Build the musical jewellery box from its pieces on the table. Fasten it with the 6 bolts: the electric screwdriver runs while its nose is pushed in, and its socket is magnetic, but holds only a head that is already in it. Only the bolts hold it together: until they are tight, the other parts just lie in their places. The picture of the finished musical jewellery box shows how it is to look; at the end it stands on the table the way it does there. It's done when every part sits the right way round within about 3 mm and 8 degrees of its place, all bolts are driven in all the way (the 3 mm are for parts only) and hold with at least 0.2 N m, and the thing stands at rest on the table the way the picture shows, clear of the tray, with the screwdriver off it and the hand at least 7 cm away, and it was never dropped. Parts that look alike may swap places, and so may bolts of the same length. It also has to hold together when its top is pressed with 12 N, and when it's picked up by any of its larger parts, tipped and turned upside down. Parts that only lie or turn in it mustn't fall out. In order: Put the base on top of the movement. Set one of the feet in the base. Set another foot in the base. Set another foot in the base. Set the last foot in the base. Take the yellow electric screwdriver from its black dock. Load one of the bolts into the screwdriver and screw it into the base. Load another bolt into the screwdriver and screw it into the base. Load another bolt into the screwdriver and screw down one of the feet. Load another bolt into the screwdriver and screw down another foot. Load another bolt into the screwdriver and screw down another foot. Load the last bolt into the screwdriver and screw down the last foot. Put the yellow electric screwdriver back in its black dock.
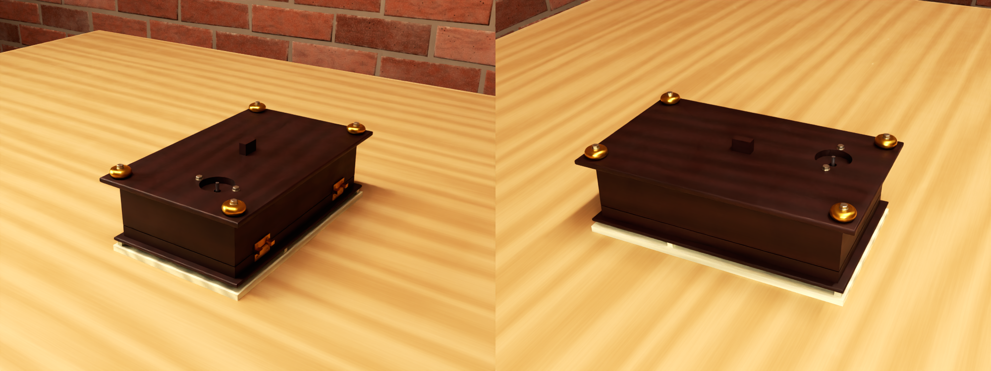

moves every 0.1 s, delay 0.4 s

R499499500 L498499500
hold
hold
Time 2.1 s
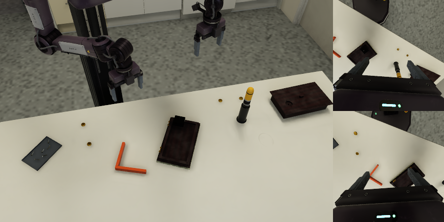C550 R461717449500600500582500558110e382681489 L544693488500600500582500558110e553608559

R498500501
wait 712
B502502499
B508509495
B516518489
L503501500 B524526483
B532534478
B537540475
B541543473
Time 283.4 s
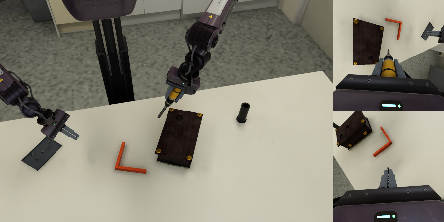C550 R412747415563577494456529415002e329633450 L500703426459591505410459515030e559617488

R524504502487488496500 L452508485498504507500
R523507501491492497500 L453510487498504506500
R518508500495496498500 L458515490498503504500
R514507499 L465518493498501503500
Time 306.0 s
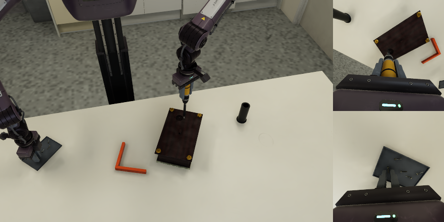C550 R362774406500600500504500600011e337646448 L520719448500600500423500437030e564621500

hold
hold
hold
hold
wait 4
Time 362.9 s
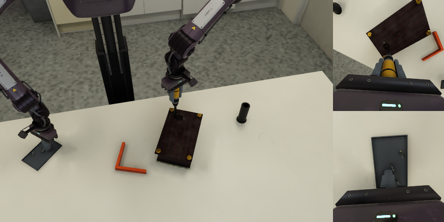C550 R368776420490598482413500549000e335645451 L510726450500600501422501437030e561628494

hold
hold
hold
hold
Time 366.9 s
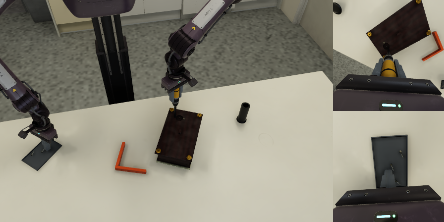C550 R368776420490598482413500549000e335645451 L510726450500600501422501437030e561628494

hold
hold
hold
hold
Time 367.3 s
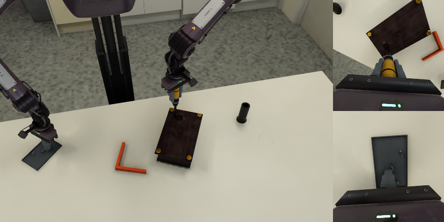C550 R368776420490598482413500549000e335645451 L510726450500600501422501437030e561628494

hold
hold
hold
hold
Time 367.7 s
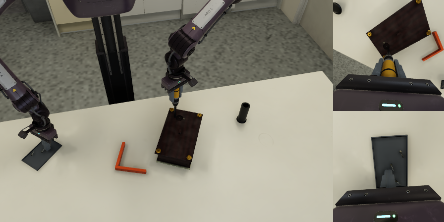C550 R368776420490598482413500549000e335645451 L510726450500600501422501437030e561628494

hold
hold
hold
hold
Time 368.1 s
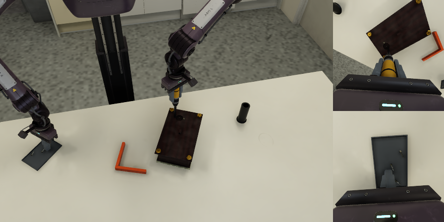C550 R368776420490598482413500549000e335645451 L510726450500600501422501437030e561628494

hold
hold
hold
hold
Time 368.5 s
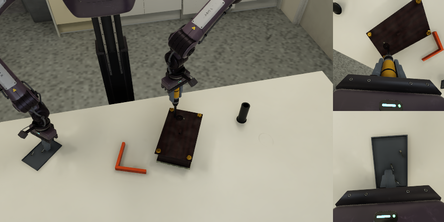C550 R368776420490598482413500549000e335645451 L510726450500600501422501437030e561628494

hold
hold
hold
hold
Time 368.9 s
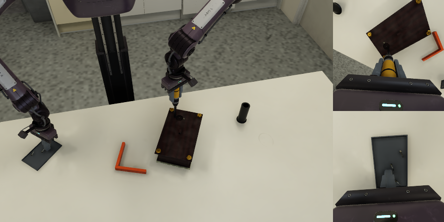C550 R368776420490598482413500549000e335645451 L510726450500600501422501437030e561628494

hold
hold
hold
hold
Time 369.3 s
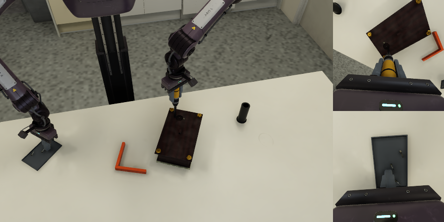C550 R368776420490598482413500549000e335645451 L510726450500600501422501437030e561628494

hold
hold
hold
hold
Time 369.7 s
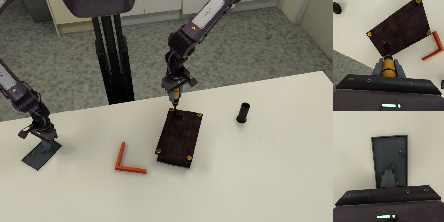C550 R368776420490598482413500549000e335645451 L510726450500600501422501437030e561628494

hold
hold
hold
hold
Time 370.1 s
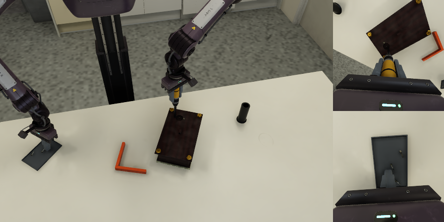C550 R368776420490598482413500549000e335645451 L510726450500600501422501437030e561628494

hold
hold
hold
hold
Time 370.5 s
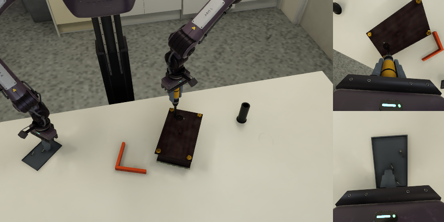C550 R368776420490598482413500549000e335645451 L510726450500600501422501437030e561628494

hold
hold
hold
hold
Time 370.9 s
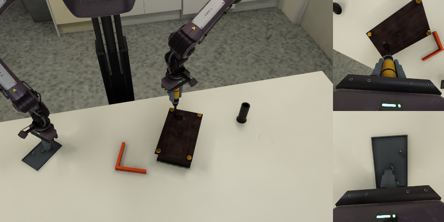C550 R368776420490598482413500549000e335645451 L510726450500600501422501437030e561628494

hold
hold
hold
hold
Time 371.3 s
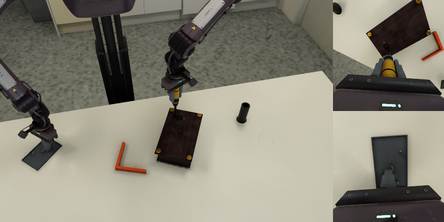C550 R368776420490598482413500549000e335645451 L510726450500600501422501437030e561628494

hold
hold
hold
hold
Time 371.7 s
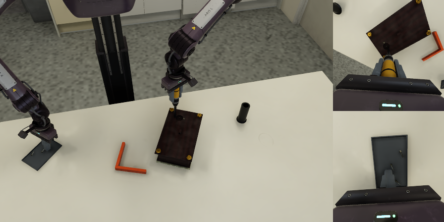C550 R368776420490598482413500549000e335645451 L510726450500600501422501437030e561628494

hold
hold
hold
hold
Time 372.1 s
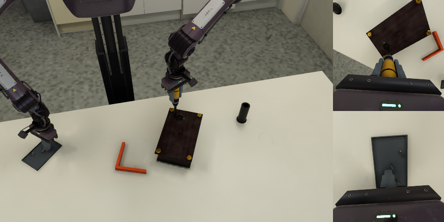C550 R368776420490598482413500549000e335645451 L510726450500600501422501437030e561628494

hold
hold
hold
hold
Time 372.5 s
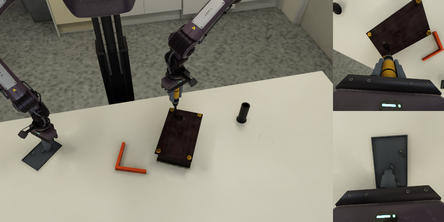C550 R368776420490598482413500549000e335645451 L510726450500600501422501437030e561628494

hold
hold
hold
hold
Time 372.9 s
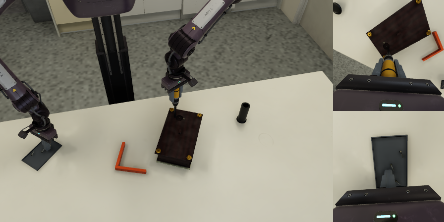C550 R368776420490598482413500549000e335645451 L510726450500600501422501437030e561628494

hold
hold
hold
hold
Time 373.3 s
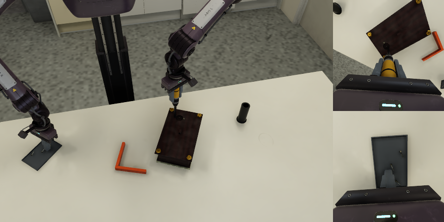C550 R368776420490598482413500549000e335645451 L510726450500600501422501437030e561628494

hold
hold
hold
hold
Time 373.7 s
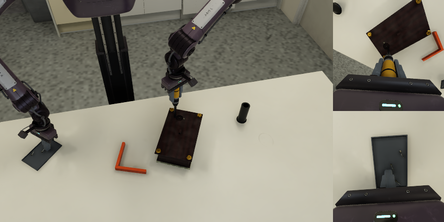C550 R368776420490598482413500549000e335645451 L510726450500600501422501437030e561628494

hold
hold
hold
hold
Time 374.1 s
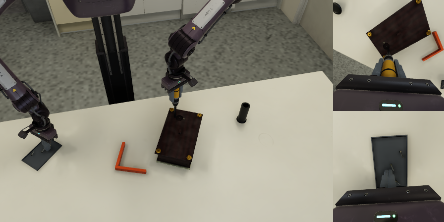C550 R368776420490598482413500549001e335645451 L510726450500600501422501437030e561628494

hold
hold
hold
hold
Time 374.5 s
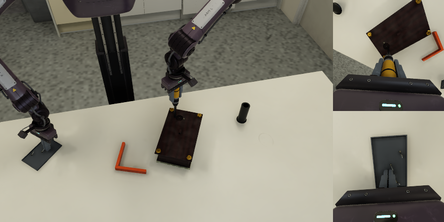C550 R368776420490598482413500549002e335645451 L510726450500600501422501437030e561628494

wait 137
R501499500
R501497500
R501495500
R501494500
R501493500
